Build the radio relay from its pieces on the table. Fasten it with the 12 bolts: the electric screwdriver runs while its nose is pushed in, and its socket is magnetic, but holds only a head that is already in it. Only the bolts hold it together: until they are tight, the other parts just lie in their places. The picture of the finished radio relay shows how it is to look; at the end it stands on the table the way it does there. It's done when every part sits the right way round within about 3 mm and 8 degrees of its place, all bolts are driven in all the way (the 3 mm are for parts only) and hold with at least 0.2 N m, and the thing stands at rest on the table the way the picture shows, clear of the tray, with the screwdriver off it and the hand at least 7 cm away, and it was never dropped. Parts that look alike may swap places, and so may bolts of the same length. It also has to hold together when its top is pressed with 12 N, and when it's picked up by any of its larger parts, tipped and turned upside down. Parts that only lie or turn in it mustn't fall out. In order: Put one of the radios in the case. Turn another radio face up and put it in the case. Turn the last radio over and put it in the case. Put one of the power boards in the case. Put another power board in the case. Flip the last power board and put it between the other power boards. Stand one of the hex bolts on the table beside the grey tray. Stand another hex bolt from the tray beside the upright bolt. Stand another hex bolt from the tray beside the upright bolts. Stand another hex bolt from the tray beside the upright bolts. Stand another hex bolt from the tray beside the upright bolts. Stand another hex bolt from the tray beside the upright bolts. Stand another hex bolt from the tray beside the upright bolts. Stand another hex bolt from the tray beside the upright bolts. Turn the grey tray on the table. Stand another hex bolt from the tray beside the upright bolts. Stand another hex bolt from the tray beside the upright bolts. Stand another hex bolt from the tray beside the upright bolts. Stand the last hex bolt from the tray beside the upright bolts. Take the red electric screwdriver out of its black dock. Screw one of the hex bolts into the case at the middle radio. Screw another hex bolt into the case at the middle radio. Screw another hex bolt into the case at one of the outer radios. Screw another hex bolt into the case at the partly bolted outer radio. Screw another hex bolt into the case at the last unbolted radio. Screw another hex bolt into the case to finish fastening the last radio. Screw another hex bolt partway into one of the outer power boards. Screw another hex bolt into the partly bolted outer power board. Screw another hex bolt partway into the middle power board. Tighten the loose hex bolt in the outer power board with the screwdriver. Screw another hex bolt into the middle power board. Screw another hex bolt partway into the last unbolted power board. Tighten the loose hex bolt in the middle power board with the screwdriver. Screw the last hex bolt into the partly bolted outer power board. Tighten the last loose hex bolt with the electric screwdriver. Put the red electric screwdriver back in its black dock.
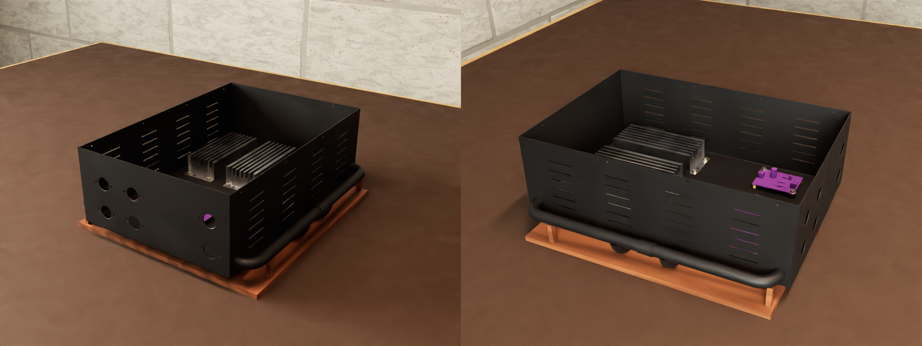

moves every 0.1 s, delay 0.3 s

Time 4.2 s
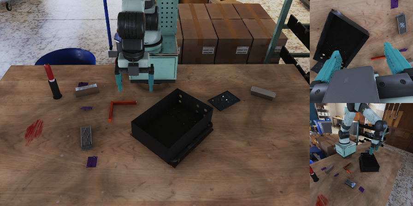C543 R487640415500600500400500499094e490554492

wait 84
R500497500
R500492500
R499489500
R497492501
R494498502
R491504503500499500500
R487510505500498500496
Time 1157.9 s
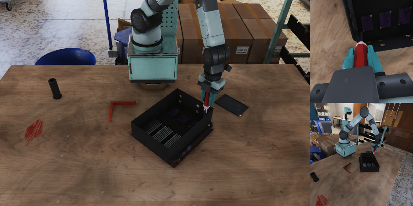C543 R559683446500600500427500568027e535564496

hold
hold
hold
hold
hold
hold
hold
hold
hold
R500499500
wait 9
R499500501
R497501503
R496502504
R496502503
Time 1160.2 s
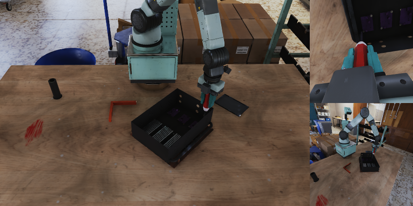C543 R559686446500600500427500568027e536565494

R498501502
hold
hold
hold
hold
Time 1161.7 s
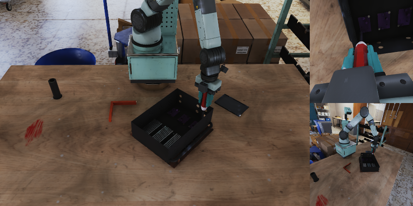C543 R557686448501600498427502568027e535564495

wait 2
R500500500
R500502500
R500503500
R500504500
R500504500
R500504500
R500503500
hold
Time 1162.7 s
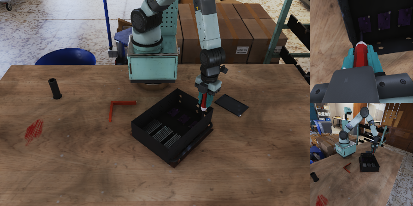C543 R557687448501600498426502568027e535565495

R500503500
R500503500
hold
R500503500
hold
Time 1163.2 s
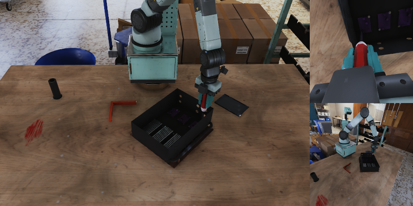C543 R557688448501600498426502568027e535565494

R500504500
hold
hold
hold
hold
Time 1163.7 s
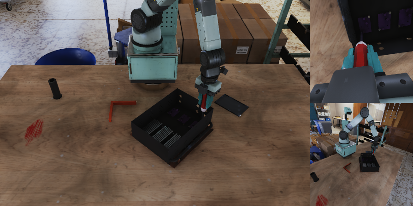C543 R557688448501600498426502568027e536565494

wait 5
R500501500
R500499500
R500497501
R500496501
R500494500
R500493500
R500494500
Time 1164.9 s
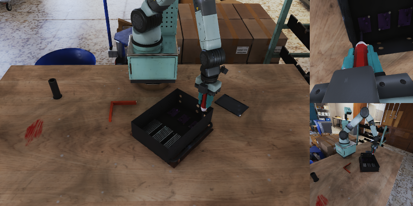C543 R557688448501600498427502568027e535565495

hold
hold
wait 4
R500494500
R499488500
R496486503
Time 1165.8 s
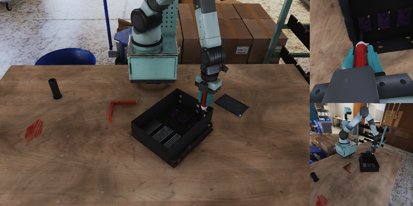C543 R557686448501600498427502568027e535564496

R492489507
R487492511501500500500
R484494514501500501500
R483497515501500501500
R484499515501500501500
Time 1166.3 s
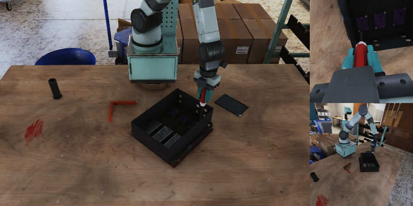C543 R555681450501600498427502568027e532561498

R488504511
R492507508
R496511504
R499512500501500500500
R500509499
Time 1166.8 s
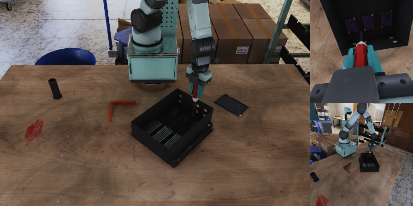C543 R548681456500600499427500568027e528557501

hold
hold
hold
R500500500
hold
hold
